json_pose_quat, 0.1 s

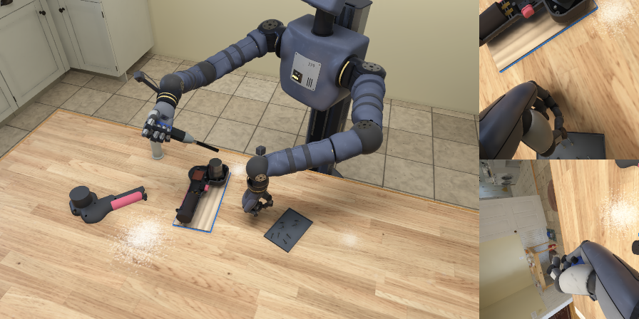R 795 24 366, 44 84 31, 66 -7 -75, 0, tips 37 65 102, 20 38 69, 6 37 69, -9 33 68, -22 30 67. L 564 238 44, -43 41 -80, -49 64 59, 0, tips 18 -39 106, 19 -52 108, 6 -45 63, -10 -43 56, -22 -42 50. Base. Camera 1151 725 1016, -49 -52 -70, -73 69 0
{"right": {"position": [0.795, 0.024, 0.366], "rotation": [0.678, -0.586, -0.056, -0.440], "gripper": 0.000, "thumb": [0.037, 0.065, 0.102], "index": [0.020, 0.038, 0.069], "middle": [0.006, 0.037, 0.069], "ring": [-0.009, 0.033, 0.068], "little": [-0.022, 0.030, 0.067]}, "left": {"position": [0.564, 0.238, 0.044], "rotation": [0.140, 0.319, -0.894, -0.281], "gripper": 0.000, "thumb": [0.018, -0.039, 0.106], "index": [0.019, -0.052, 0.108], "middle": [0.006, -0.045, 0.063], "ring": [-0.010, -0.043, 0.056], "little": [-0.022, -0.042, 0.050]}, "base": [0.000, 0.000, 0.000]}

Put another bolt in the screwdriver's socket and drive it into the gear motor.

{"right": {"position": [0.794, 0.025, 0.368], "rotation": [0.678, -0.588, -0.054, -0.438], "thumb": [0.034, 0.074, 0.097], "index": [0.020, 0.045, 0.054], "middle": [0.005, 0.044, 0.053], "ring": [-0.010, 0.040, 0.047], "little": [-0.021, 0.038, 0.045]}, "left": {"position": [0.556, 0.260, 0.039], "rotation": [0.150, 0.181, -0.941, -0.245], "thumb": [0.020, -0.049, 0.101], "index": [0.022, -0.042, 0.101], "little": [-0.021, -0.041, 0.051]}}
